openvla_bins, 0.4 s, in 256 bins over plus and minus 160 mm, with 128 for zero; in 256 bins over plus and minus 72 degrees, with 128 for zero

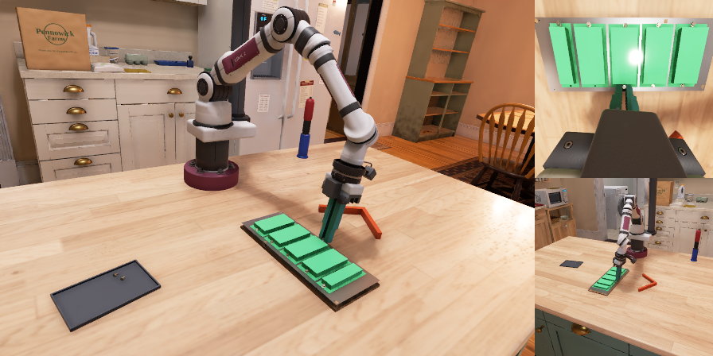R 133 129 741, -24 92 30, -52 -38 77, 6. Camera 431, 9 -92 -39

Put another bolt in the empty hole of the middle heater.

128 130 129 128 128 128 0
